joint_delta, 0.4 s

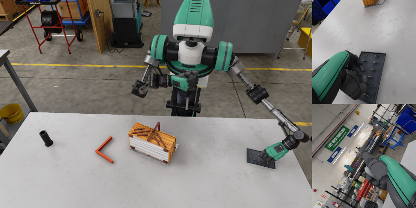R joints 60 13 -26 102 108 -54 55, 443 85 486, -62 76 19, 78 62 8, 0, tips 67 95 79, 21 37 75, 5 33 68, -11 32 65, -29 45 73. L joints 45 48 1 46 75 -98 -76, 485 513 22, -17 -12 -98, -61 79 1, 1, tips 18 -35 106, 19 -59 108, 6 -43 74, -10 -40 66, -21 -39 60. Torso joints 206. Base. Camera 1273 101 1053, -70 -19 -69, -26 97 -1

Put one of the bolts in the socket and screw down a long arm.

R502501500500500499500500t498500501i501501493m500502494r500501497l500500498 L488493498478498512468499t500500500i500500500m500500500r500500500l500500500 B500500500
